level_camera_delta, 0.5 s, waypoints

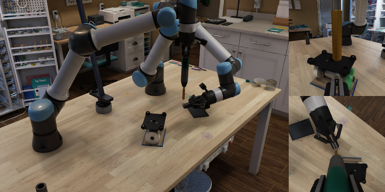R 190 455 1278, 0 100 0, -14 0 -99, 35. L 214 700 1285, -94 19 -27, -27 0 96, 3. Camera 855, -1 45 89, 100 2 0

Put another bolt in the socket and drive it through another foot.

R501517500500500500490 L500500500500500500497
